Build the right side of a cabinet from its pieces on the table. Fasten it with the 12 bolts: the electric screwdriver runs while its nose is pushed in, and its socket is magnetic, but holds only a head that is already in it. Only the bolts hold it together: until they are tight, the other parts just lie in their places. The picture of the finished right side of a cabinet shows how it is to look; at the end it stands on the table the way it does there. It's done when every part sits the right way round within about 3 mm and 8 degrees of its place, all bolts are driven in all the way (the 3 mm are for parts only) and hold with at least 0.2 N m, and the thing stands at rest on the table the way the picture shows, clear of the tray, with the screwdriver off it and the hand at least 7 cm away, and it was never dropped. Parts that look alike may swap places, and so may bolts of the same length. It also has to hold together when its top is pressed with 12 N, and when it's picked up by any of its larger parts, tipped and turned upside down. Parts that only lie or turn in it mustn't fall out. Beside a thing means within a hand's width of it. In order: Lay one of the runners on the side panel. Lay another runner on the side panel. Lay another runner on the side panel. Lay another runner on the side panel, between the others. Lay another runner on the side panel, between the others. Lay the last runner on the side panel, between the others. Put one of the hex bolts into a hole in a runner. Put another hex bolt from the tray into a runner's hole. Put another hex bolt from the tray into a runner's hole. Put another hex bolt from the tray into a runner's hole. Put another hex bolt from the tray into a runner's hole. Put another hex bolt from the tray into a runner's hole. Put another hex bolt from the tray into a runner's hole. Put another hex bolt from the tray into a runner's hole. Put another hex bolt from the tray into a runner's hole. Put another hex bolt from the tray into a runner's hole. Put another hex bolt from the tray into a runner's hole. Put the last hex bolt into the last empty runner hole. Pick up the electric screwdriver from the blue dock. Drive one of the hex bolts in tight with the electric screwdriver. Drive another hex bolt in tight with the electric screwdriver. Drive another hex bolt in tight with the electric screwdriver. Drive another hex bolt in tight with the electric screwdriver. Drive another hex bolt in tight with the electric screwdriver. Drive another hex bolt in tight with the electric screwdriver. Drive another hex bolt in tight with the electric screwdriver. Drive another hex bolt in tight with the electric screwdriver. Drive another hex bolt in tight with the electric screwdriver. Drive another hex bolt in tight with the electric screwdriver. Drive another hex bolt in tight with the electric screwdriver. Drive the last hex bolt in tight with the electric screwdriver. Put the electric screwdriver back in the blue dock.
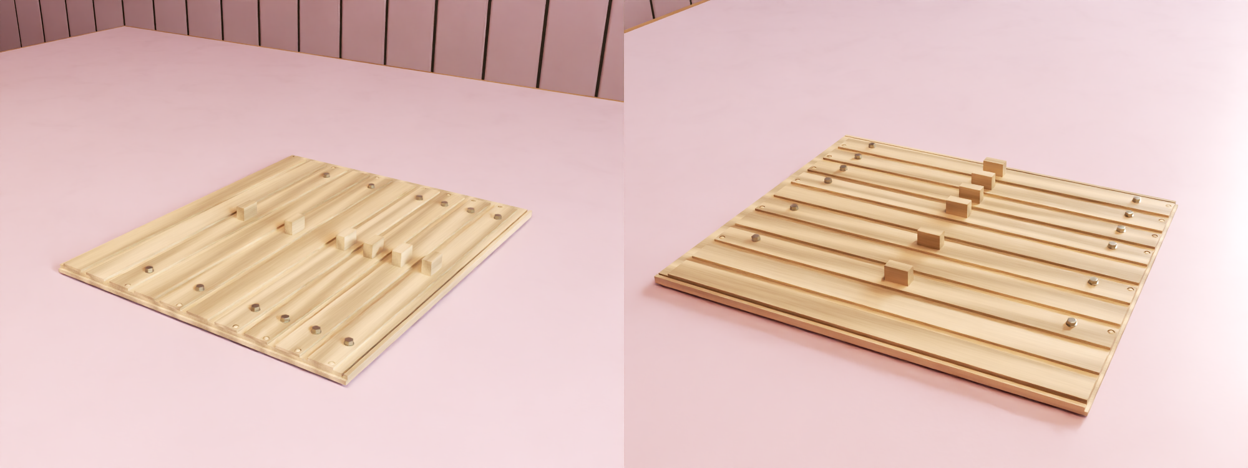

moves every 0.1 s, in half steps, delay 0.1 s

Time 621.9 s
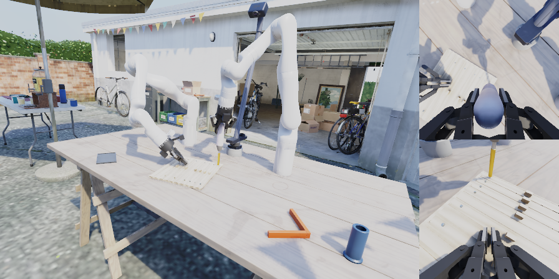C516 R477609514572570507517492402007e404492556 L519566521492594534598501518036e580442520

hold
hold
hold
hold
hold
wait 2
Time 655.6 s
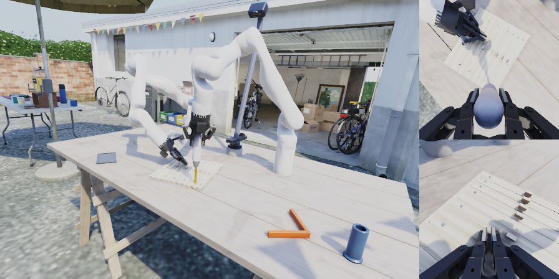C516 R477609514572570507517492402007e404492556 L492568467492594534598502518036e540463499

L500512502
hold
hold
L500512500
L500512500
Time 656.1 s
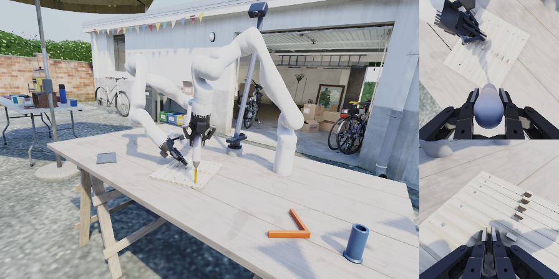C516 R477609514572570507517492402007e404492556 L492568467492594534598502518036e540463499

hold
hold
hold
L500512502
hold
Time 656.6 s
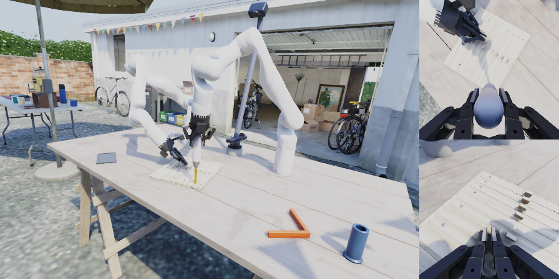C516 R477609514572570507517492402007e404492556 L492568467492594534598502518036e539463499

L500512500
hold
L500514500
hold
hold
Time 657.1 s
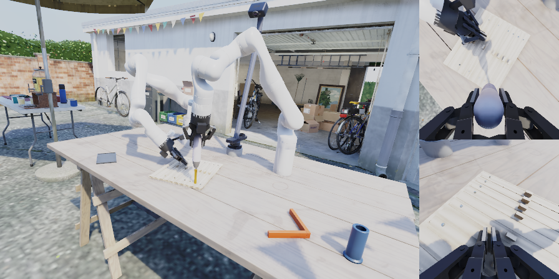C516 R477609514572570507517492402007e404492556 L492568467492594534598502518036e539463499

hold
hold
hold
hold
hold
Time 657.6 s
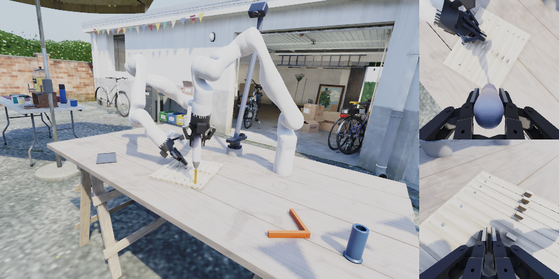C516 R477609514572570507517492402007e404492556 L492568467492594534598502518036e539463499

hold
L500510500
L500504500
L500496500
L500484502
L495476503
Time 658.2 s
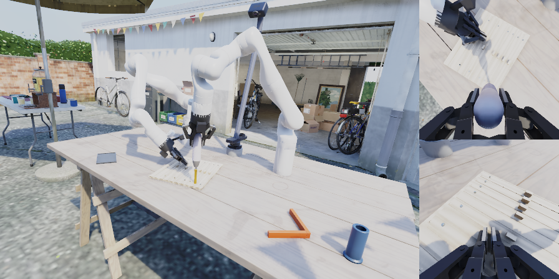C516 R477609514572570507517492402006e404492556 L492567467492594534598502518036e540463499

L482474509
L469482512
L475500514
L485506505
L494506501
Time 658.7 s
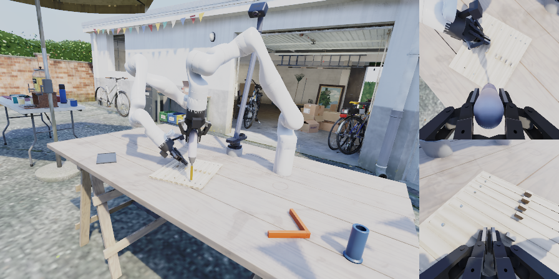C516 R477609514572570507517492402007e404492556 L487565470492594534598502518036e539463500

L498506502
L498502502
L496500501
hold
L496498499
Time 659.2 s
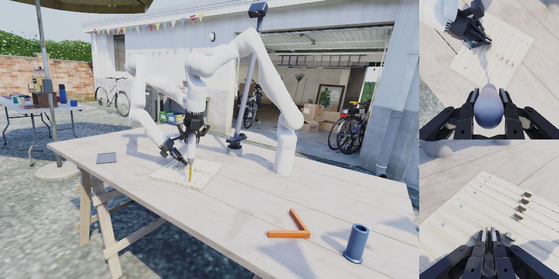C516 R477609514572570507517492402007e404492556 L486566470492594534598502518036e538464500

L498500498
L499500496
L503500496
hold
L504498501
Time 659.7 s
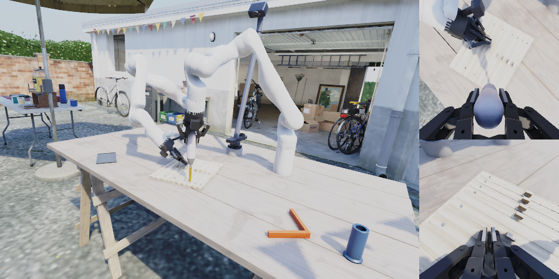C516 R477609514572570507517492402006e404492556 L486566469492594534598502518036e538464499

hold
L500496502
L498500502
L498500500
hold
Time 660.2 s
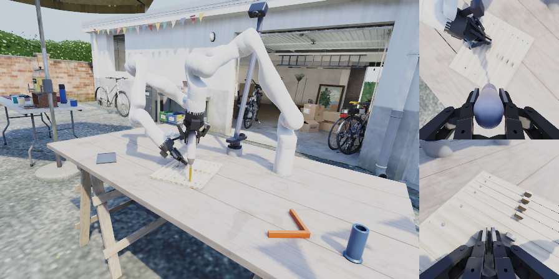C516 R477609514572570507517492402007e404492556 L486566470492594534598502518036e538464500

hold
hold
L500500500
hold
L500500500
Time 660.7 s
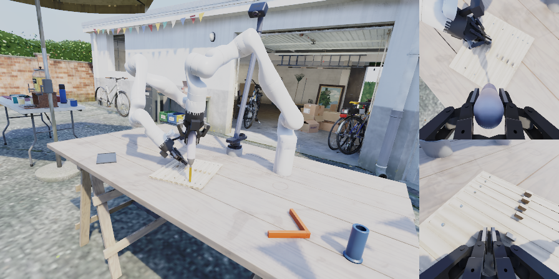C516 R477609514572570507517492402007e404492556 L486566470492594534598502518036e538464500

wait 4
L500500500
L500504500
L500508498
L500512498
L500512500
L500512500
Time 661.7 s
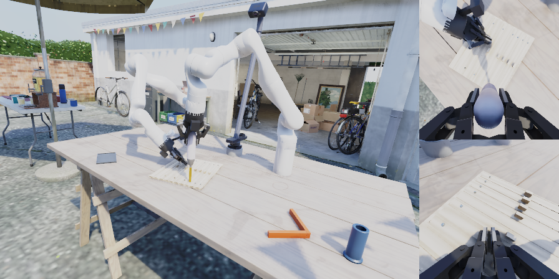C516 R477609514572570507517492402006e404492556 L486567470492594534598502518036e538464499

L500512500
hold
hold
L500510500
hold
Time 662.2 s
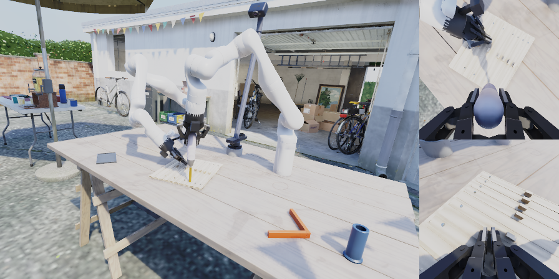C516 R477609514572570507517492402007e404492556 L486568470492594534598502518036e537464499

L500512500
hold
hold
hold
L500512500
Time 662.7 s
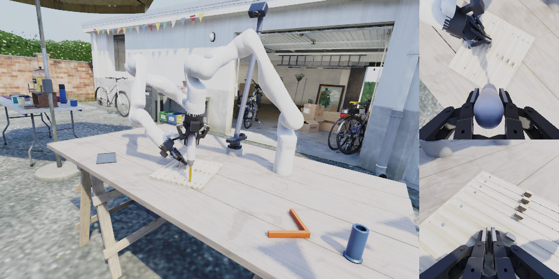C516 R477609514572570507517492402007e404492556 L486568470492594534598502518036e537464499

hold
hold
hold
hold
hold
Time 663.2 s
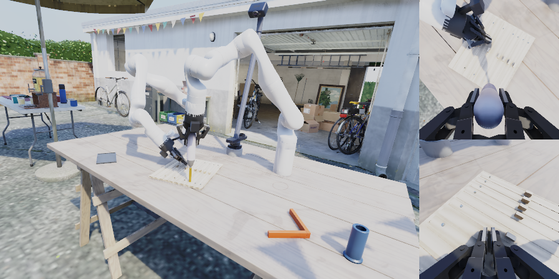C516 R477609514572570507517492402007e404492556 L486568470492594534598502518036e537465499

hold
L500512500
hold
hold
hold
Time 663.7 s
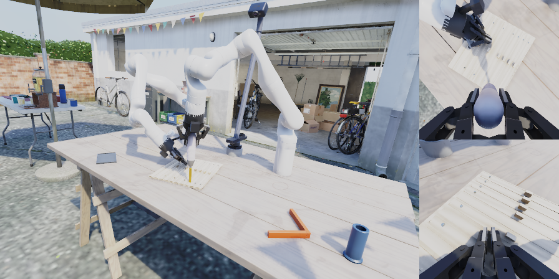C516 R477609514572570507517492402007e404492556 L486568470492594534598502518036e537465499

L500512500
hold
hold
L500512500
hold
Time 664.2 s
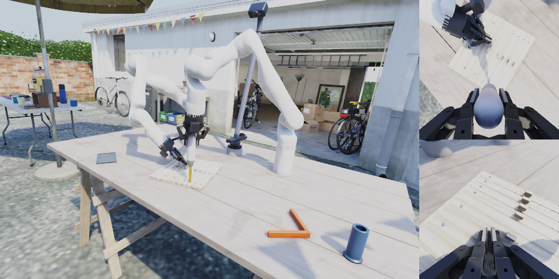C516 R477609514572570507517492402006e404492556 L486568470492594534598502518036e537465499

hold
hold
hold
hold
hold
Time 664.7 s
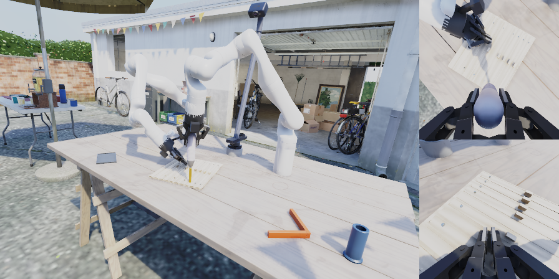C516 R477609514572570507517492402007e404492556 L486568470492594534598501518036e537465499

hold
hold
hold
hold
hold
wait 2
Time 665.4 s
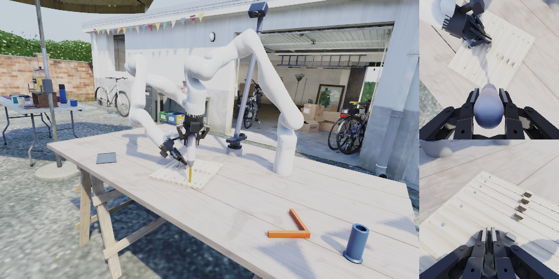C516 R477609514572570507517492402007e404492556 L486568470492594534598501518036e537465499

hold
hold
hold
hold
hold
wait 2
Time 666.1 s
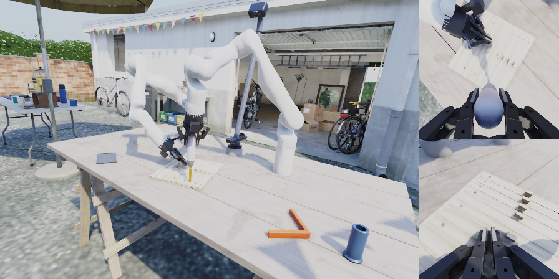C516 R477609514572570507517492402007e404492556 L486568470492594534598501518036e537465499

hold
hold
hold
hold
hold
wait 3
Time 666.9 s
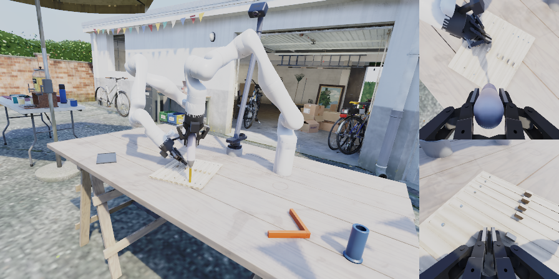C516 R477609514572570507517492402007e404492556 L486568470492594534598501518036e537465499

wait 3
L500508500
L500500500
L500490500
L498480500
L489476504e498500510
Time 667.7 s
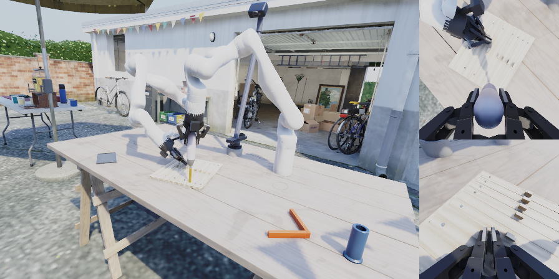C516 R477609514572570507517492402006e404492556 L486567470492594534598502518036e537464499

L471476511
L471494515
L480506510
L489504502
L496504501
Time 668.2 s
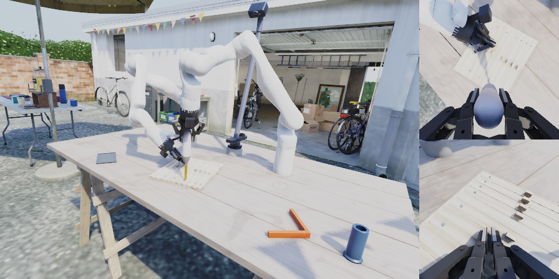C516 R477609514572570507517492402007e404492556 L480565472492594534598502518036e535466501

L500504500
L500502502
hold
L498500502
L496500499
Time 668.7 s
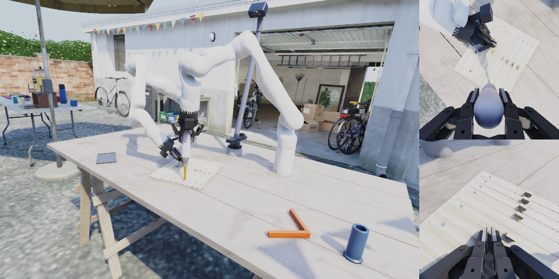C516 R477609514572570507517492402006e404492556 L480566472492594534598502518036e535466501

hold
L499500496
L501500496
L503500496
L504498501
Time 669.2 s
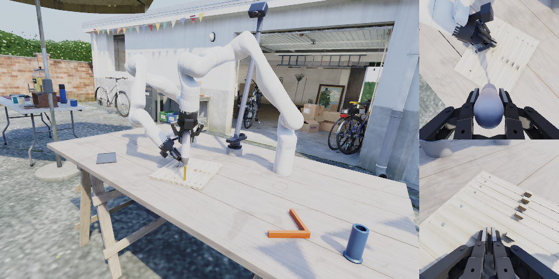C516 R477609514572570507517492402007e404492556 L480566472492594534598502518036e534467501

hold
L500496502
hold
L498498500
hold
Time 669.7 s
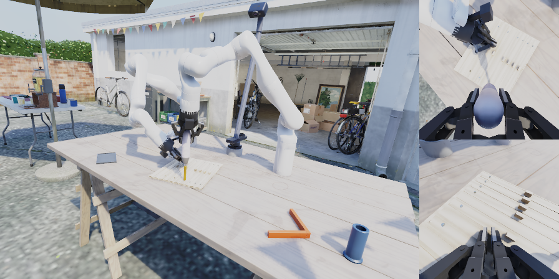C516 R477609514572570507517492402007e404492556 L480566472492594534598502518036e535466501

hold
L500500498
hold
L500500500
hold
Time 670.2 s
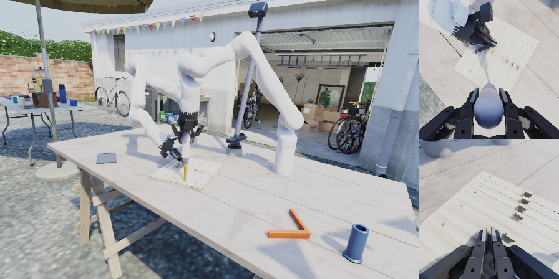C516 R477609514572570507517492402007e404492556 L480566472492594534598502518036e535466501

hold
hold
hold
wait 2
L498502500
L500506500
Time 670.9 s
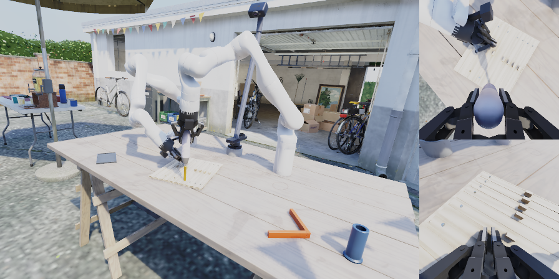C516 R477609514572570507517492402007e404492556 L480566472492594534598502518036e535466501

L500508500
L500512498
L500512500
L500512500
L500510500
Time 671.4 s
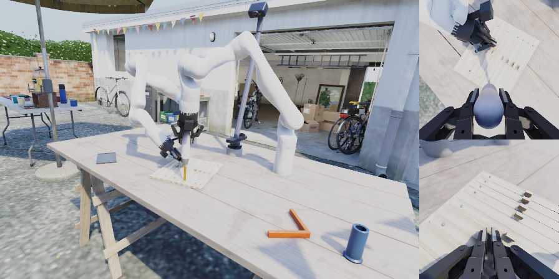C516 R477609514572570507517492402007e404492556 L480567472492594534598502518036e534467500

L500512500
hold
hold
hold
hold
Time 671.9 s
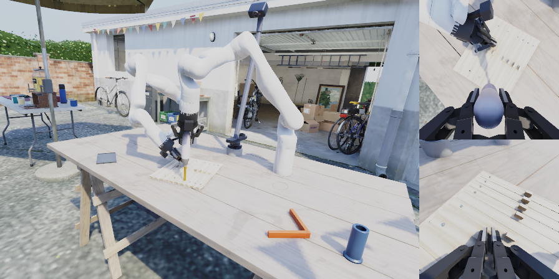C516 R477609514572570507517492402007e404492556 L480568472492594534598502518036e534467500

L500512500
hold
hold
hold
hold
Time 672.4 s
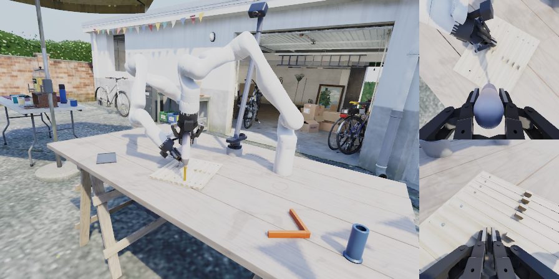C516 R477609514572570507517492402007e404492556 L480568472492594534598502518036e534467500

L500512500
hold
hold
hold
L500512500
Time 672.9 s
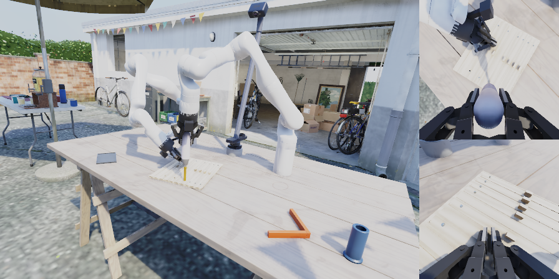C516 R477609514572570507517492402007e404492556 L480568472492594534598502518036e534467500

hold
hold
hold
L500512500
hold
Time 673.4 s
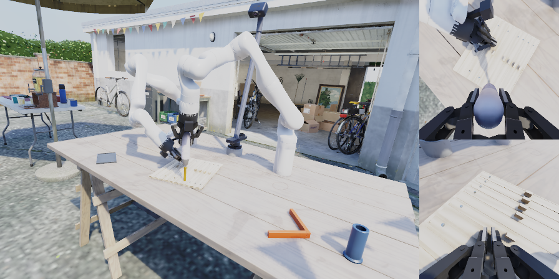C516 R477609514572570507517492402006e404492556 L480568472492594534598501518036e534467500

hold
L500512500
hold
hold
L502512500
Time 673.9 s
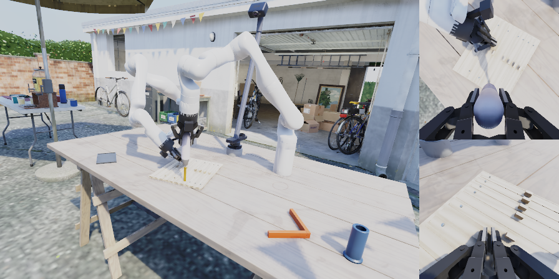C516 R477609514572570507517492402007e404492556 L480568472492594534598501518036e534467500

L502512500
hold
hold
hold
hold
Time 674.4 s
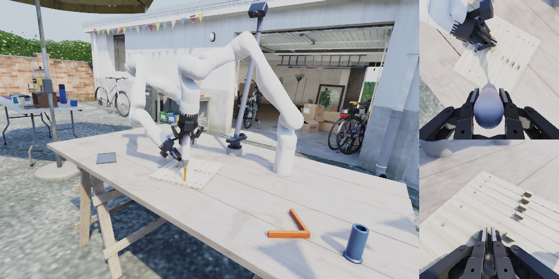C516 R477609514572570507517492402007e404492556 L480568472492594534598502518036e534467500

hold
L500510500
L500504500
L500494500
L500484500
L495478503
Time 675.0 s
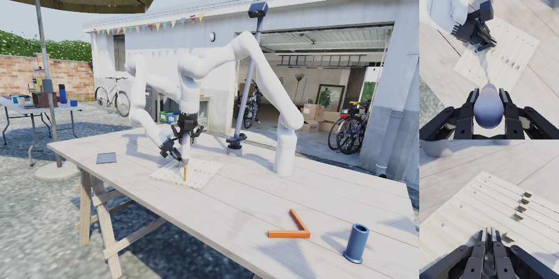C516 R477609514572569507517492402006e404492556 L480567472492594534598502518036e534467500

L478472508
L462480515
L452498519
L453504520
L467504514
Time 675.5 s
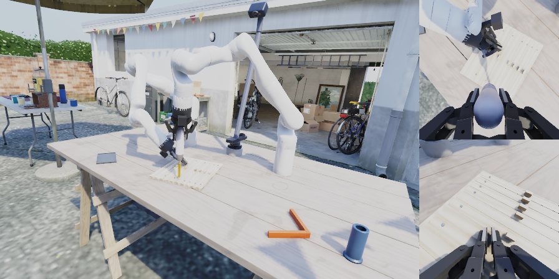C516 R477609514572570507517492402007e404492556 L472564475492594534598502518036e532468501

L482506507
L493506503
L498504502
L500502502
hold
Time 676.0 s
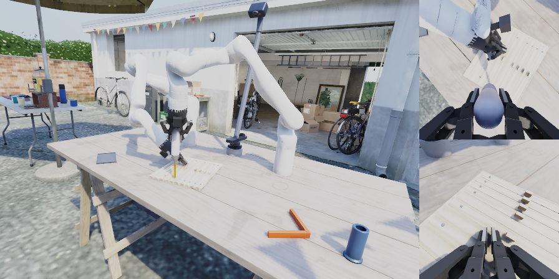C516 R477609514572570507517492402006e404492556 L468566477492594534598502518036e530471501

L498500502
L496498497
hold
L499498496
L501498496
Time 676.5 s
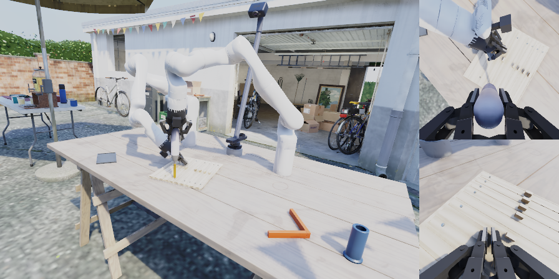C516 R477609514572570507517492402007e404492556 L468566477492594534598501518036e529472501

L503498496
L502498498
L502496500
L500498502
L498498502
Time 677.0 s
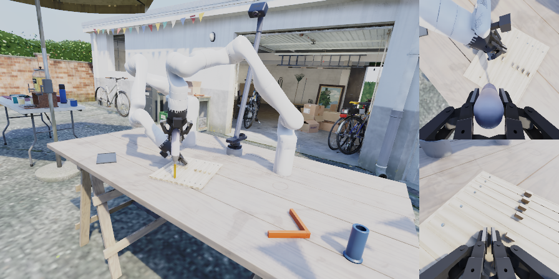C516 R477609514572569507517492402006e404492556 L468566476492594534598502518036e530471501

hold
hold
L500498498
L500500498
hold
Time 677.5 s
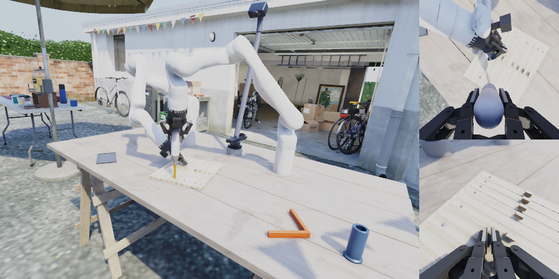C516 R477609514572569507517492402006e404492556 L468566476492594534598502518036e529471501

L500500500
hold
hold
hold
hold
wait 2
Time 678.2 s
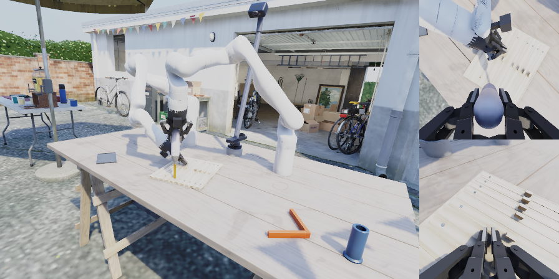C516 R477609514572570507517492402006e404492556 L468566476492594534598502518036e529471501

L500504500
L498508500
L500512500
L500512500
L500512500
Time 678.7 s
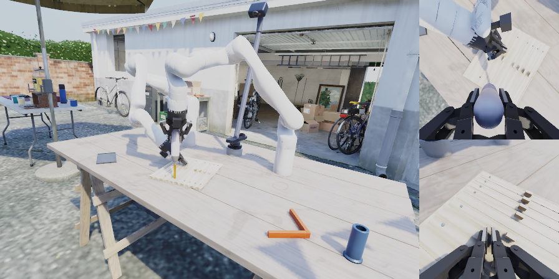C516 R477609514572570507517492402007e404492556 L468567476492594534598502518036e529472501

L500512500
L500512500
hold
L500510500
L500512500
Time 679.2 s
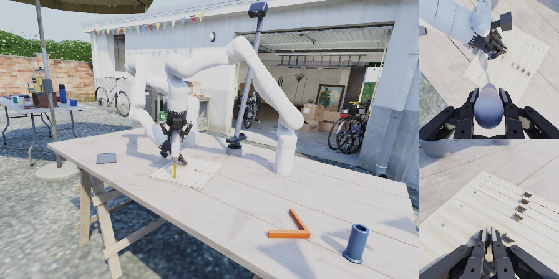C516 R477609514572570507517492402007e404492556 L468567476492594534598502518036e529472501

hold
L500510500
L500512500
hold
hold
